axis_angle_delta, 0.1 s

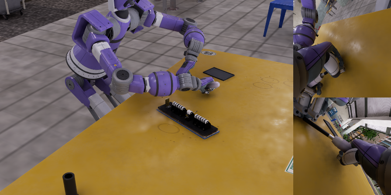R 623 40 7, 40 38 -83, 3 90 42, 0, tips 35 65 102, 20 40 66, 6 39 65, -10 37 59. L 463 58 -2, 28 -10 -95, 33 94 0, 0, tips 18 -41 105, 19 -54 107, 6 -45 63, -10 -43 56. Base. Camera 1275 -1522 905, -49 73 -48, 84 54 -3

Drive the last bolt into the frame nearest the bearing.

right position: -0.3 -0.1 -0.1; rotation: -0.27 -0.45 -0.85 0.4; thumb: 0.0 0.1 0.0; index: 0.0 0.7 -0.6; middle: -0.1 0.8 -0.5; ring: -0.1 0.7 -0.5
left position: 0.0 0.0 -0.1; rotation: 0.88 -0.41 -0.25 0.1; thumb: 0.0 -0.4 -0.2; index: 0.1 0.3 -0.2; middle: 0.0 0.0 0.0; ring: 0.0 0.0 0.0
base: 0.0 0.0 0.0
